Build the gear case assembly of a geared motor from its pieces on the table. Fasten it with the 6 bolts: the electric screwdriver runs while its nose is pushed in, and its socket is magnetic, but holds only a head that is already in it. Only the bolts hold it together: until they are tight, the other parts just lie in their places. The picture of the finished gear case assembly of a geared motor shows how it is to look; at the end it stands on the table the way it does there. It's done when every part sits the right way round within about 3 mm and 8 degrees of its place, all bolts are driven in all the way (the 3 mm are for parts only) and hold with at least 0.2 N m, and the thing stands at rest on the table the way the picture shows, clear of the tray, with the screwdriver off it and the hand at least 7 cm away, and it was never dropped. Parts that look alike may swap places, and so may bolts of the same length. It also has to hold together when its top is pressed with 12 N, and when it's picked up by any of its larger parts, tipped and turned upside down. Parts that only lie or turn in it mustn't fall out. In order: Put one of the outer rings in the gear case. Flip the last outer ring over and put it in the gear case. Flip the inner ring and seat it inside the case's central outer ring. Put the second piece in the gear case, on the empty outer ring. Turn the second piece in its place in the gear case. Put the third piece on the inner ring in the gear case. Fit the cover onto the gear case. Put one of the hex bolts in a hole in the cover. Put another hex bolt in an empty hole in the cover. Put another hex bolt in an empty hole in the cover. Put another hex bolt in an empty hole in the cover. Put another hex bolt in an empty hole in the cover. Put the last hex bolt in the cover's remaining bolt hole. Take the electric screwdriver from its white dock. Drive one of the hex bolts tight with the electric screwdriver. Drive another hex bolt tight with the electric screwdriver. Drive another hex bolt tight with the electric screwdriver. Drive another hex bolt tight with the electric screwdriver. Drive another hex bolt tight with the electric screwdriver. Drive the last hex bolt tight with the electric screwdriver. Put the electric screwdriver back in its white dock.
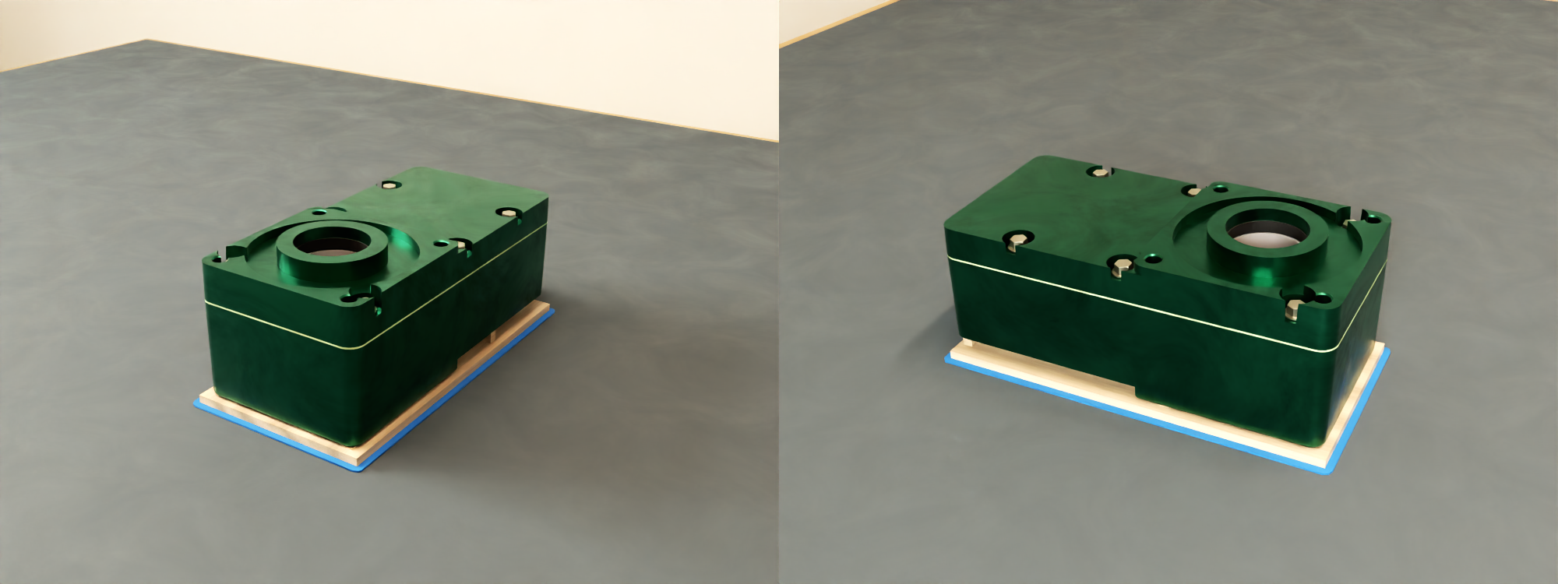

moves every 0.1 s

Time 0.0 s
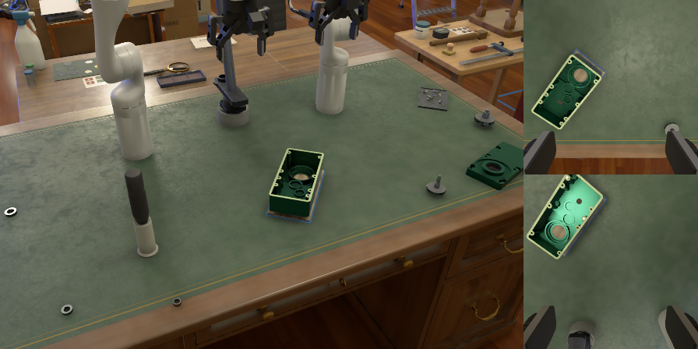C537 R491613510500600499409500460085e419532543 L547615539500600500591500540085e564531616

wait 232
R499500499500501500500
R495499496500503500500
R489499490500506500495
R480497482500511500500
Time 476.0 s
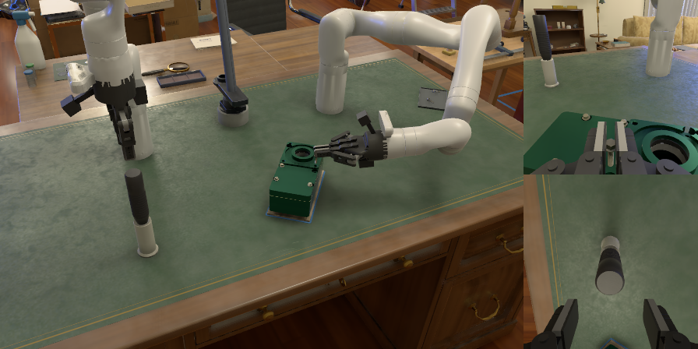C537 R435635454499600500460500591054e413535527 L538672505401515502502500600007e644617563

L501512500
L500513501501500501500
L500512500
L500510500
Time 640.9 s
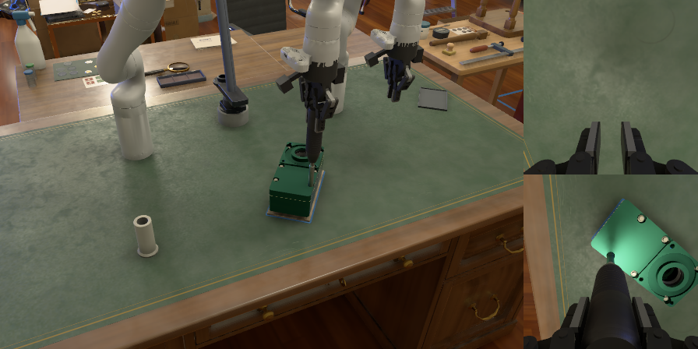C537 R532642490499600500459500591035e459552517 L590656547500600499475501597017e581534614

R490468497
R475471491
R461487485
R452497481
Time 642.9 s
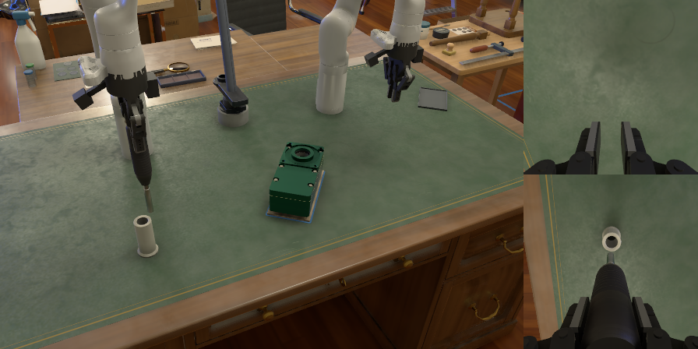C537 R439632455499600500459500591035e412535527 L590656548500600499475501597017e581534614

R481497494
R492498497500500501500
hold
hold
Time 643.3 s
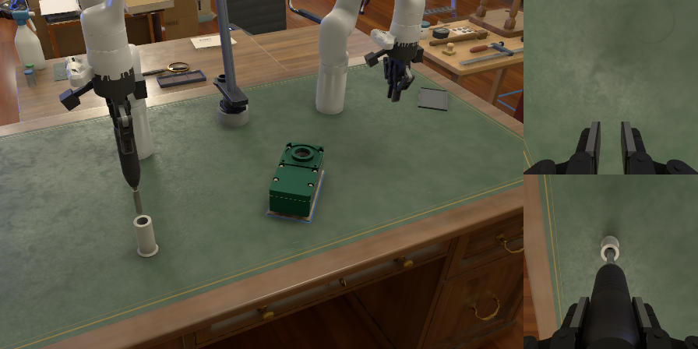C537 R435632454498600500460500591035e411535527 L590656547500600499475501597017e581534614

hold
hold
hold
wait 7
R500501500
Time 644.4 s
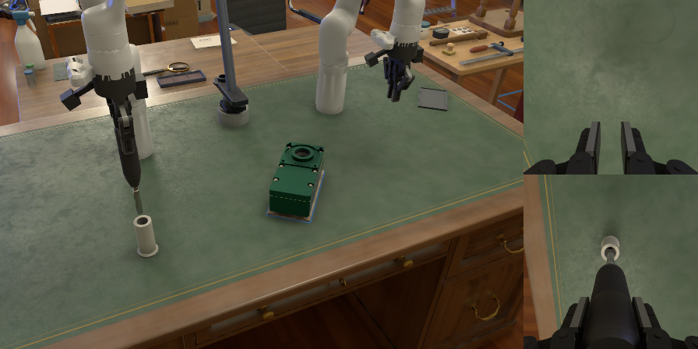C537 R435632454498600500460500591035e411535527 L590656547500600499475501597017e581534614

R500506500
R499513501
R499520501
R500525500
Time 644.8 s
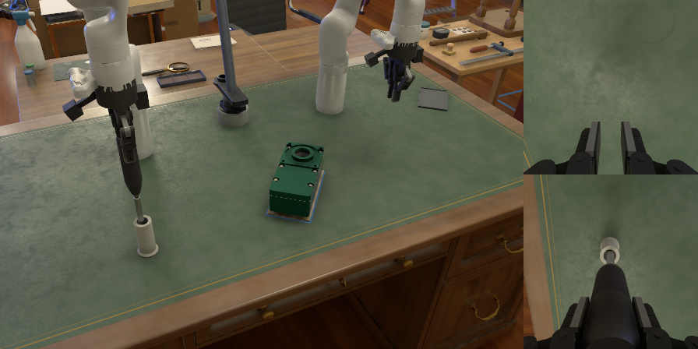C537 R435639454498600500460500591035e411536526 L590656547500600499475501597017e581534614

R500529500
R501531500
R501531500
R500527501
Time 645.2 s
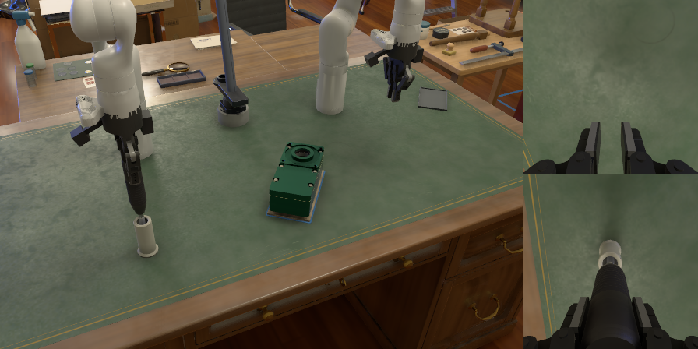C537 R436653454498600500460499591035e412537521 L590656547500600499475501597017e581534614

R499519500
R500511499
R500507500
R500504500
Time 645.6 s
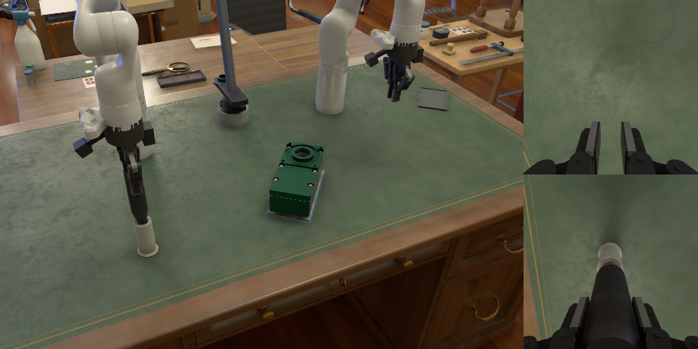C537 R435658454498600500460500591035e412538518 L590656547500600499475501597017e581534614

R500504500
R500504500
R500503501
R500503500500500500519
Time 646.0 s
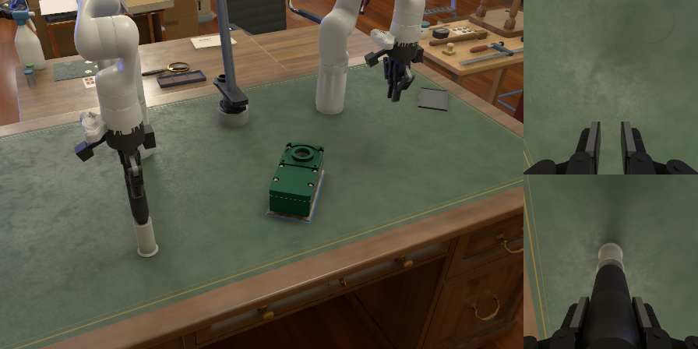C537 R436660454499600499460500591035e412539517 L590656547500600499475501597017e581534614

hold
hold
hold
hold
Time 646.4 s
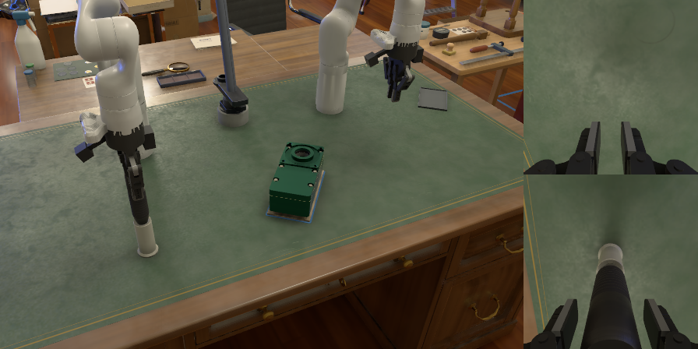C537 R435660454499600499460500591054e412539517 L590656547500600499475501597017e581534614

hold
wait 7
R500497500
R500490500
R500478500
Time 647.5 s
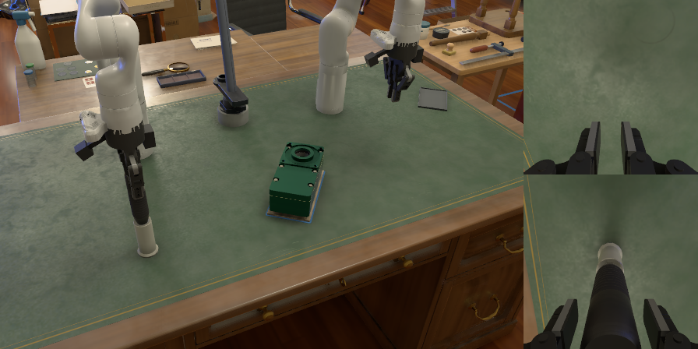C537 R435658454498600499460500591055e412538518 L590656547500600499475501597017e581534614

R500463501
R501454501
R501451501
R500458501
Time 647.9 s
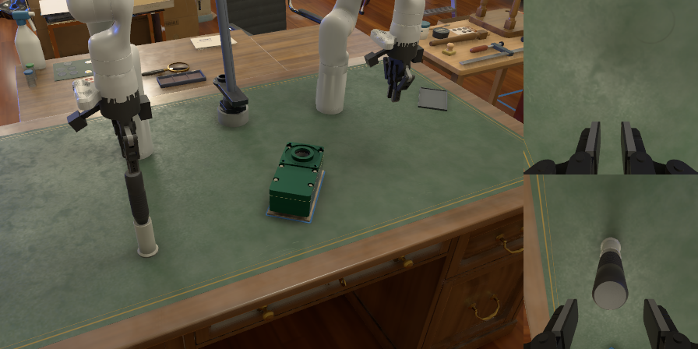C537 R436641455499600499460500591054e411536525 L590656547500600499475501597017e581534614

R500470500
R500485499
R500494499
hold
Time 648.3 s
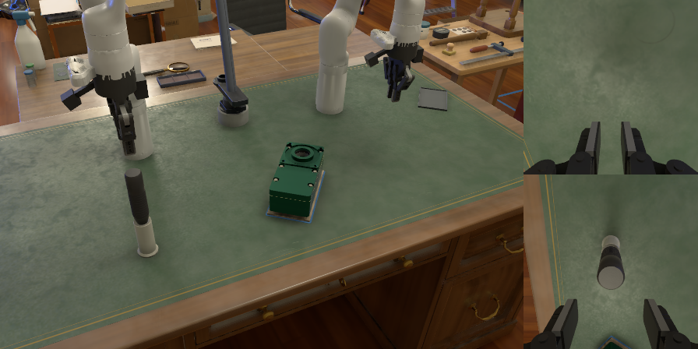C537 R436632454499600499460500591054e411535527 L590656547500600499475501597017e581534614

hold
hold
hold
hold
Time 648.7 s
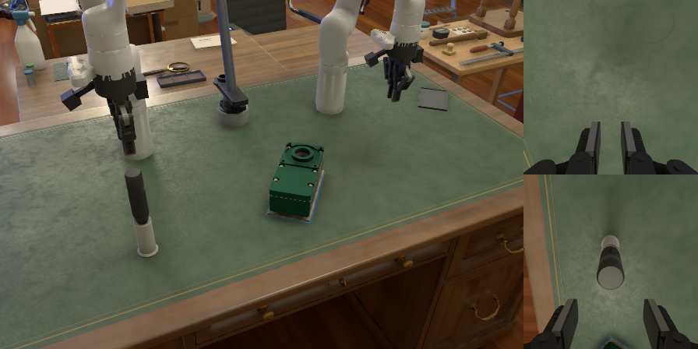C537 R436632454498600499460500591054e411535527 L590656547500600499475501597017e581534614

hold
hold
hold
hold
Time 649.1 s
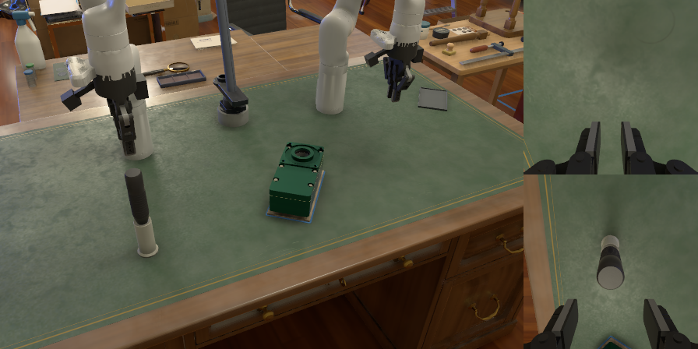C537 R436632454498600500460500591054e411535527 L590656547500600499475501597017e581534614

done
